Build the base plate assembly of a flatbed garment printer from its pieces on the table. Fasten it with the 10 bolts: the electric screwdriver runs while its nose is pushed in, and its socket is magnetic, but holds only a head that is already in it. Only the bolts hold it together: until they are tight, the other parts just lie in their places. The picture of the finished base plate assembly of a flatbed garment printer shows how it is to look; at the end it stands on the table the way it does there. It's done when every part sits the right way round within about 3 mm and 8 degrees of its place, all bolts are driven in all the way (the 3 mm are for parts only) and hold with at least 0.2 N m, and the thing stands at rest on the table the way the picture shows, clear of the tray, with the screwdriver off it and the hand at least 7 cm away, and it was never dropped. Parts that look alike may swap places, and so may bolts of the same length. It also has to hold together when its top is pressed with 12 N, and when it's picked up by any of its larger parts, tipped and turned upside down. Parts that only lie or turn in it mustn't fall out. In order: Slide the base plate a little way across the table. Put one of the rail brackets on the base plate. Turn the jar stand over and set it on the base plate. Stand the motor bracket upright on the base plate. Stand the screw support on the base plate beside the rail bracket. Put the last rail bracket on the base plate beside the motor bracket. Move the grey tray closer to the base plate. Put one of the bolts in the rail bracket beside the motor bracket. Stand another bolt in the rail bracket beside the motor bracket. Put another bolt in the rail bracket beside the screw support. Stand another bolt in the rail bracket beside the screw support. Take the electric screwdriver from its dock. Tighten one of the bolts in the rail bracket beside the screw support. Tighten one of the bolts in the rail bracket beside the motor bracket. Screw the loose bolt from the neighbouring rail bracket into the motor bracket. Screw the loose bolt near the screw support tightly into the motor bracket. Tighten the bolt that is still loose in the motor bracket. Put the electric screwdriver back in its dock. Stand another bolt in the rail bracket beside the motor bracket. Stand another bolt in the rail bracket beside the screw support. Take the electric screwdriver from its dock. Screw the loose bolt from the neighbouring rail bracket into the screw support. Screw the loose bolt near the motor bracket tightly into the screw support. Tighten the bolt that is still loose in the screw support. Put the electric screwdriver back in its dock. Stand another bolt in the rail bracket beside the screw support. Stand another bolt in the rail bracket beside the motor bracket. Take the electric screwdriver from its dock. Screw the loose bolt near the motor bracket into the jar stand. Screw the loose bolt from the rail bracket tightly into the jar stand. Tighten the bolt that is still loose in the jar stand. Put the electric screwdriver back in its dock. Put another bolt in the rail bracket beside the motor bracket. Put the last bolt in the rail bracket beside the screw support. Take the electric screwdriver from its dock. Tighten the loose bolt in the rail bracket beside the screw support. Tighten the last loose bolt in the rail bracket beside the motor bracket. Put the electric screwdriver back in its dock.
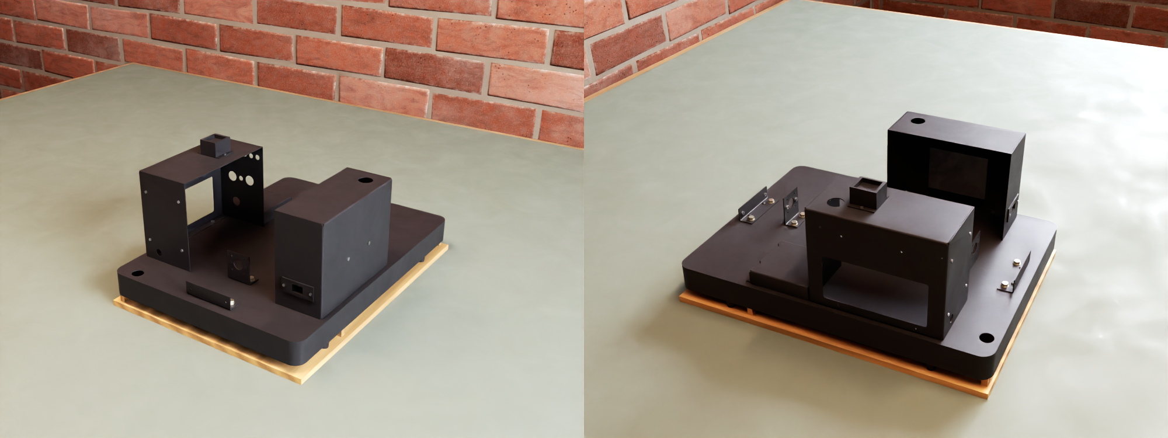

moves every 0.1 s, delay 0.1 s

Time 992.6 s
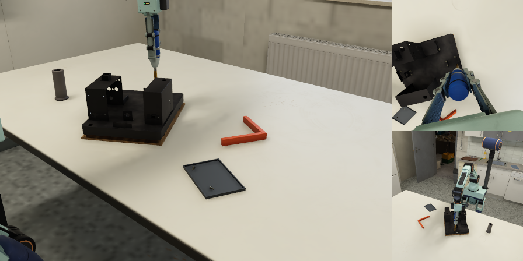C525 R470581576500600501518499598036e421488506

R500492500
hold
hold
hold
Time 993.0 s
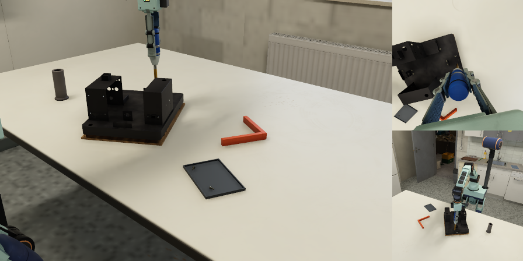C525 R470580576500600500518500598036e421487507

hold
hold
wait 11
R500497500
R500493500
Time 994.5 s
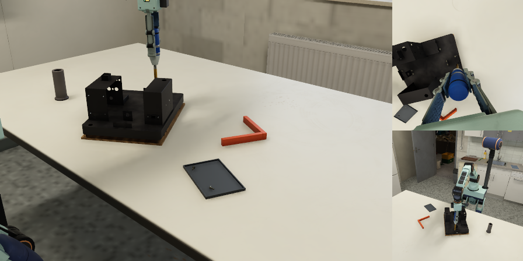C525 R470579576500600500518500598036e420487507

R499488500500503500500
R498485499500509500500
R497485499500515500500
R496487498500523500500
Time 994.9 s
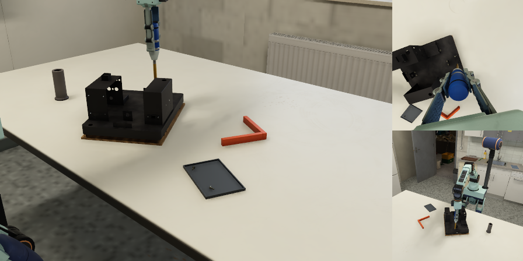C525 R470574576500600500531500595036e419485506

R496490498500529500500
R495493497500533500500
R495495497500536500500
R496495497500537500500
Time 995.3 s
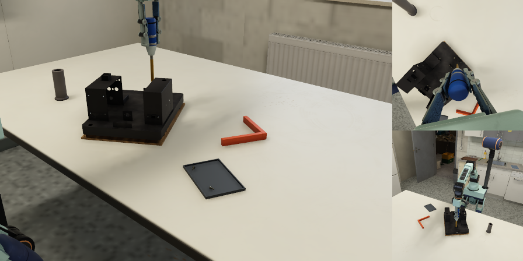C525 R467570575500600500577499564036e415482506

R497496497500537500500
R496498497500537500500
R495498497500536500500
R495498496499537500500
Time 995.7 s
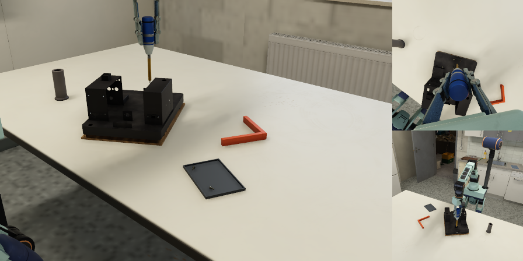C525 R466570573500600500598500520036e411480507

R496498495500538500500
R496499494500537500500
R497499493500536500500
R496499493500537500500e488495503
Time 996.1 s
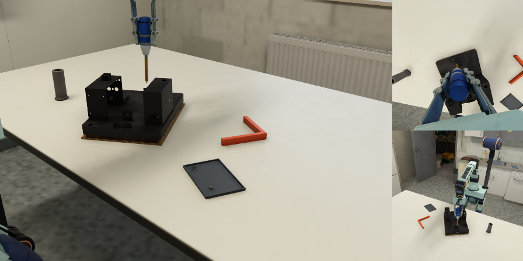C525 R464570571500600500593500464036e408478507

R496499493500537500500
R495498493499537500500
R496498493499537500500
R495499493500536500500
